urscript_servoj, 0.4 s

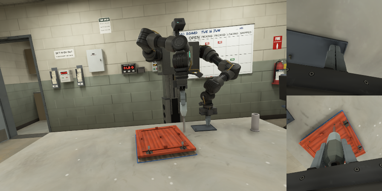R joints 100 22 -121 73 -66 17 80, 622 -258 264, 1 1 -100, 89 -46 0, 34. L joints 60 4 -101 78 -70 -27 148, 425 35 22, 1 0 -100, 26 97 0, 0. Torso joints 852. Base. Camera 1255 -586 428, -97 18 -16, 20 98 -9
servoj([1.7510, 0.3896, -2.1109, 1.2826, -1.1457, 0.2894, 1.3877]) # right
rq_move(176) # right
servoj([1.0515, 0.0689, -1.7686, 1.3607, -1.2259, -0.4633, 2.5745]) # left
rq_move(255) # left
set_torso([0.852])
set_base([0.000, 0.000, 0.0000])

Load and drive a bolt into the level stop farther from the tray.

servoj([1.7549, 0.3916, -2.1097, 1.2871, -1.1483, 0.2896, 1.3889]) # right
rq_move(199) # right
servoj([1.0622, 0.0740, -1.7551, 1.3789, -1.2427, -0.4547, 2.5870]) # left
rq_move(236) # left
set_base([0.000, 0.000, -0.0002])
